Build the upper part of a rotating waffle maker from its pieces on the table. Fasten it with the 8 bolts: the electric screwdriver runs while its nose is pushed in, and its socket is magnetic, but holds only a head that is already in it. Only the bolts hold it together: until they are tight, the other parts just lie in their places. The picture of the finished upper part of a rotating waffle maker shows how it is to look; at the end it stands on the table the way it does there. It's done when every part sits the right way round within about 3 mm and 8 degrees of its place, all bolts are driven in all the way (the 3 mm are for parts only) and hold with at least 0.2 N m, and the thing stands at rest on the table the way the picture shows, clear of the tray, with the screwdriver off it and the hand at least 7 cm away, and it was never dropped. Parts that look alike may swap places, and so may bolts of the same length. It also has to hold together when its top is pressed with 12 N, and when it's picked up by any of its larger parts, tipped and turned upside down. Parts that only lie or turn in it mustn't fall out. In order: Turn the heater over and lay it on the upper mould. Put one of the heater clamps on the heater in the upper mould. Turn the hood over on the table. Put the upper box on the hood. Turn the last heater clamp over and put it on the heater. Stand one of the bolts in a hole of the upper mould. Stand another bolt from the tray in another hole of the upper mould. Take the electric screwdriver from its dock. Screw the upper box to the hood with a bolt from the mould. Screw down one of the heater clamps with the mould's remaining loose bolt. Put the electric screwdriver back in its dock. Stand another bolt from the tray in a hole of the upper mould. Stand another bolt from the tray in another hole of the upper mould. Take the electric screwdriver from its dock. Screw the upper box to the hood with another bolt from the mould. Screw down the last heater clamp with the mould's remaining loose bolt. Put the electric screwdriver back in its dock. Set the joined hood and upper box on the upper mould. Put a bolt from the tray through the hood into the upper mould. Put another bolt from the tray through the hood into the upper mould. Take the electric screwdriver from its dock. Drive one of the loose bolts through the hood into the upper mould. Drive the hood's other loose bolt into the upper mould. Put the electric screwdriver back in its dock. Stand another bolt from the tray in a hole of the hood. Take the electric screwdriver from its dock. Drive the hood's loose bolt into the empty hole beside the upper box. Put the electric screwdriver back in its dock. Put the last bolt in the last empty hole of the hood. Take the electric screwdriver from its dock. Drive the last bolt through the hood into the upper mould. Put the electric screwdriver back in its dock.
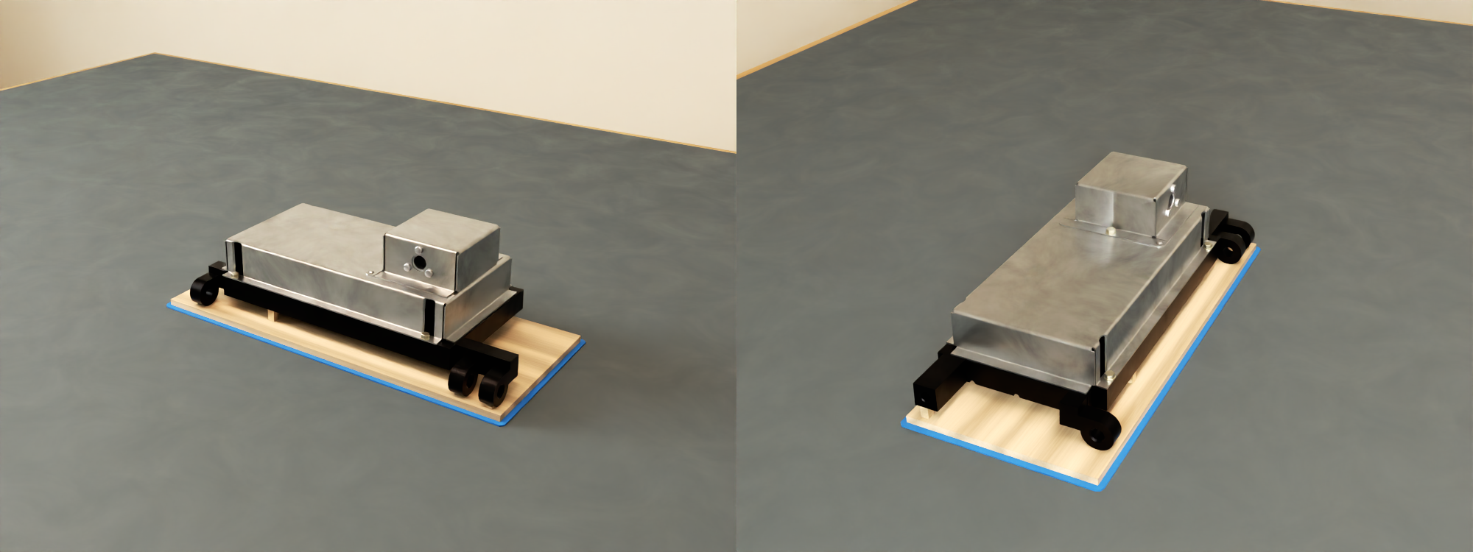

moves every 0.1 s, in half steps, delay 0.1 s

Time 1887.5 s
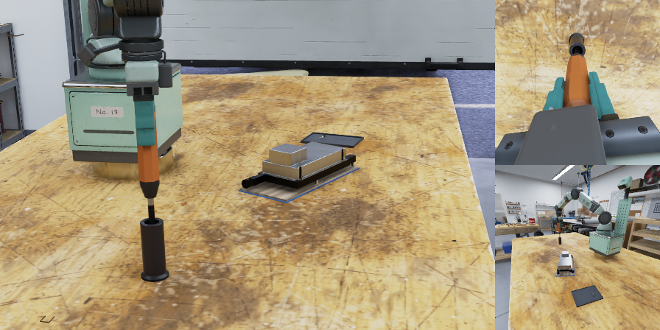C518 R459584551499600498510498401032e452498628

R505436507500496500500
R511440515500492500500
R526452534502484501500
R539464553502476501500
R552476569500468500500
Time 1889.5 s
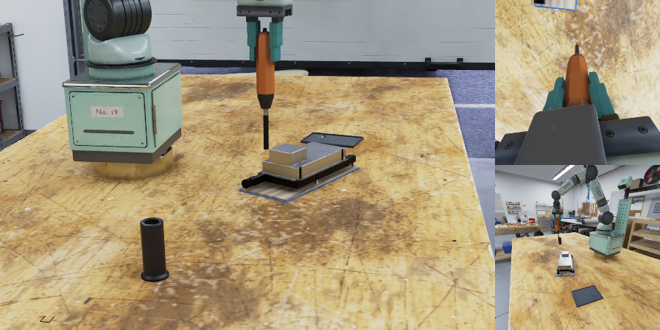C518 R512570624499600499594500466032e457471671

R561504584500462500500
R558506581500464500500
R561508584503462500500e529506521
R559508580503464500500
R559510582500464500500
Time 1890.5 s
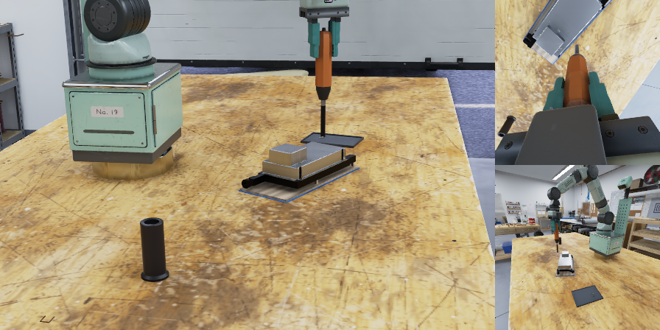C518 R545577670500600500593500536032e474477679

R553530574500466500500
R548532568500468500500
R536530550500476500500
R521522531501486498500
R510510513501494498500
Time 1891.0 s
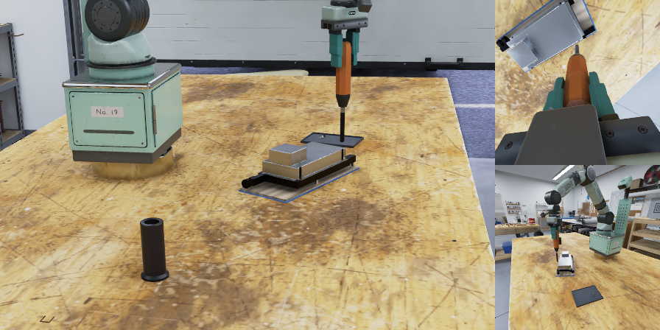C518 R555585683500600500583500556032e485484682

hold
R500498500
hold
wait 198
R501500498500504500500
R501502498500512500500
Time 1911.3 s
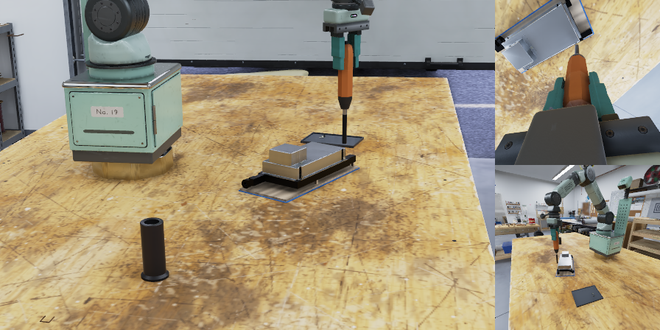C518 R555586683500600500584499555032e485484682

R503508500500518500500
R503514500500520500500
R502524501500516500500
R499528502500510500500
R499526502499506502500
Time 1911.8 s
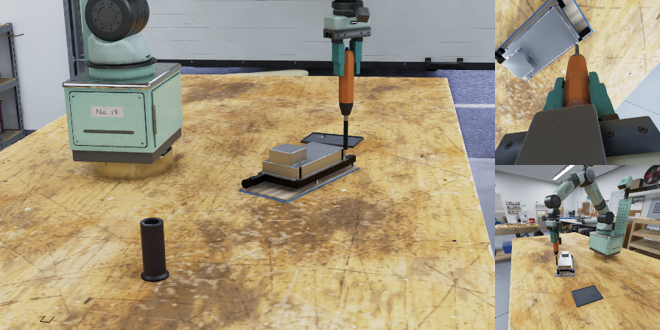C518 R555592683500600500591500542032e488486683

R500518500
hold
hold
R500498500
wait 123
R499498502502500501500
hold
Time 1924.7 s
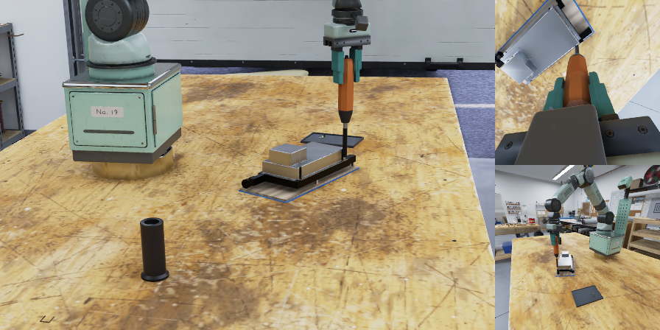C518 R555594683500600500591500541032e489488683

hold
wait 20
R500500500
R500502500
R500502500
R500500500
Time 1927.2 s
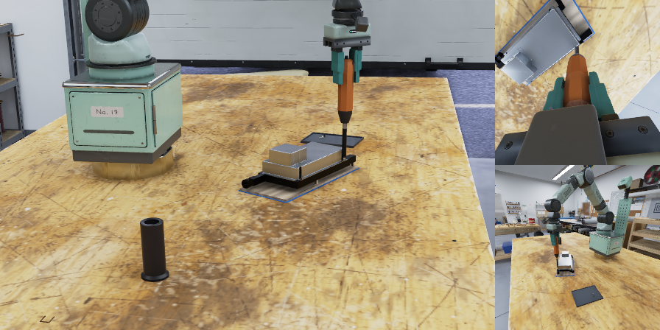C518 R555594684499600500591500541032e489488683

R500500500
R500500500
R500500500
R498502499
hold
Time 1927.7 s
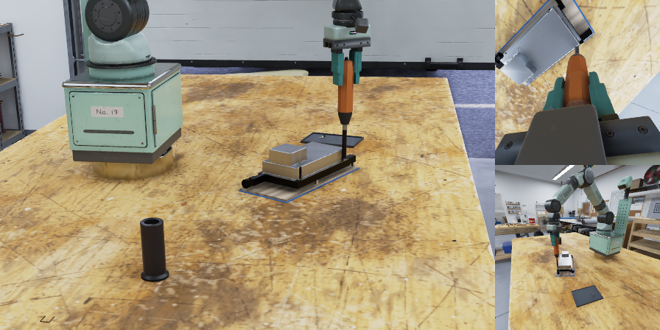C518 R555595683499600500591500541032e489488683

R500498500
hold
hold
hold
hold
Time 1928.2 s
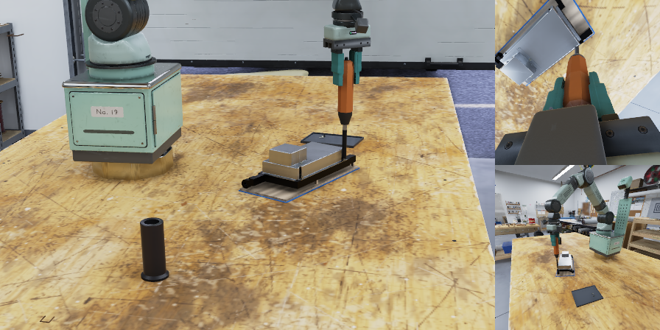C518 R555595683500600500591500541032e489488683

hold
R499496502502500501500
hold
R499498502
R502500501
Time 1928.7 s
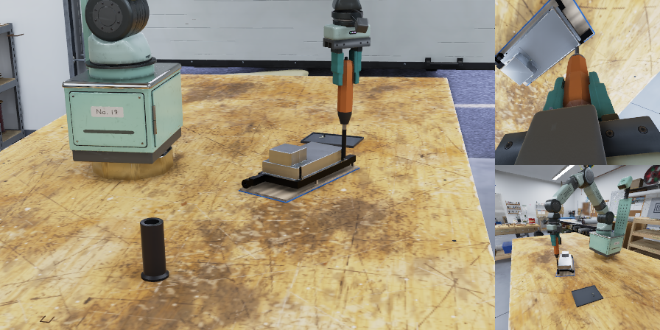C518 R555595684499600501591501541032e489488683

R502500501
hold
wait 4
R498500499
R498498496
hold
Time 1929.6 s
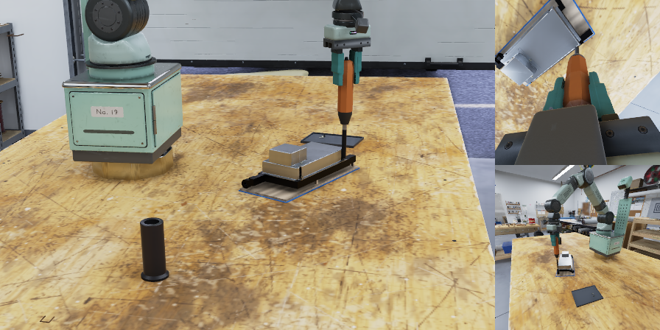C518 R555595683499600501591500541032e489488682

R500498497
hold
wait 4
R503500500
R504500501
hold
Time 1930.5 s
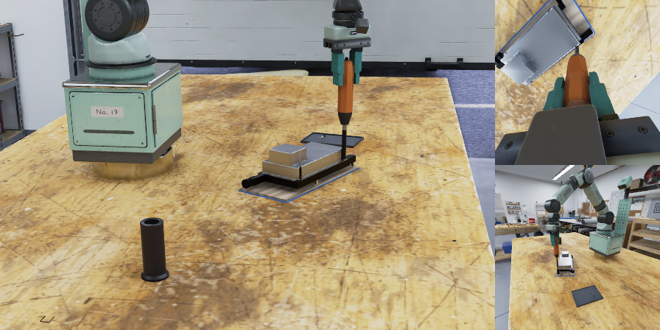C518 R555595683499600501591501541032e490488682

hold
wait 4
R497500500
R493500499
R493500499
hold
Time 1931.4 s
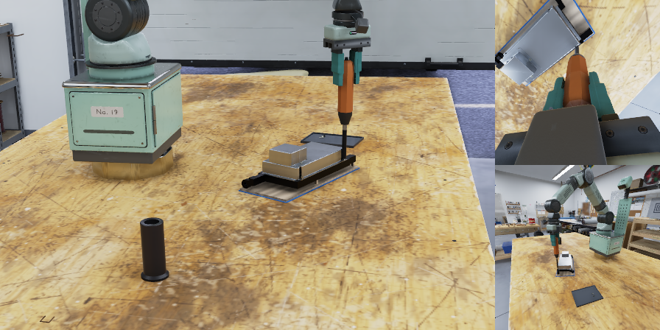C518 R555595683500600501591500541032e489488682

hold
hold
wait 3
R503500500
R506500499
R506500499
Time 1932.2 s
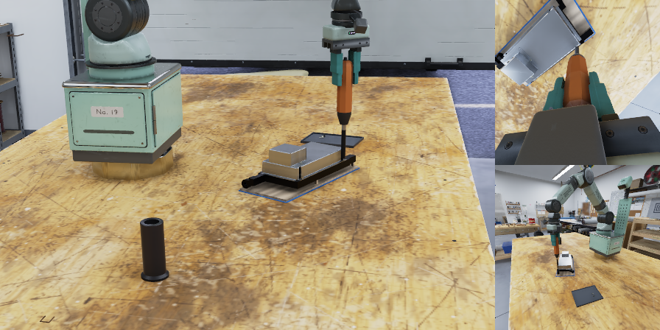C518 R555595683499600501591501541032e490488682

hold
hold
hold
hold
hold
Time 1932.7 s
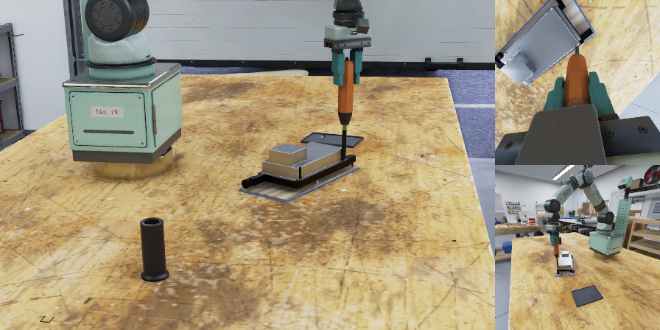C518 R555595683499600501591501541032e490488682

R498500499
R497500497
R497500497
hold
hold
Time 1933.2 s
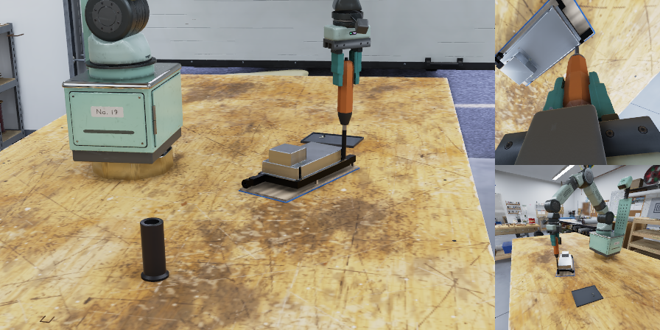C518 R555595683499600501591500541032e489488682

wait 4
R502498504
hold
R503498503
hold
hold
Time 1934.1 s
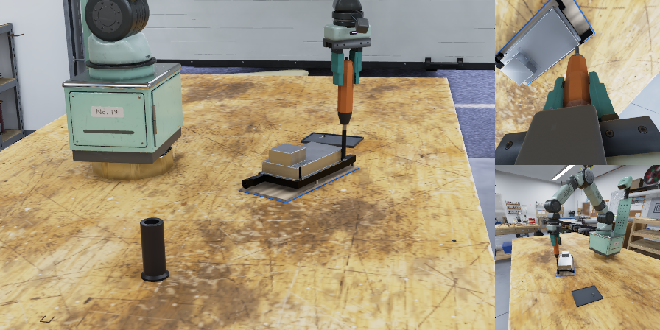C518 R555595683499600501591501541032e490488682

hold
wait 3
R496500499
R494500498
hold
hold
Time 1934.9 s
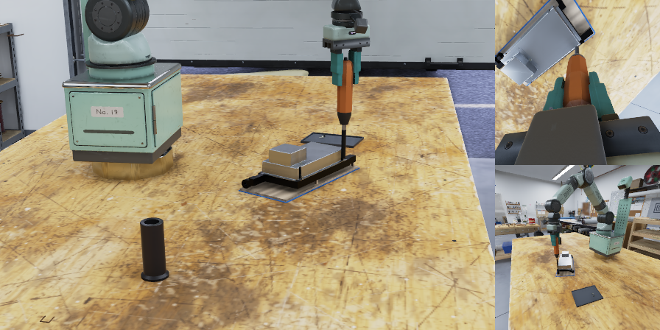C518 R555595683500600501591500541032e489488682

hold
hold
hold
R501500498
R503500500
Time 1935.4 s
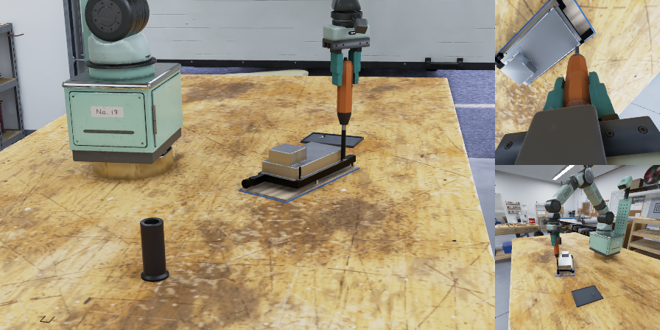C518 R555595683499600501591500541032e489488682

R506500499
hold
hold
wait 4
R498500499
R497500497
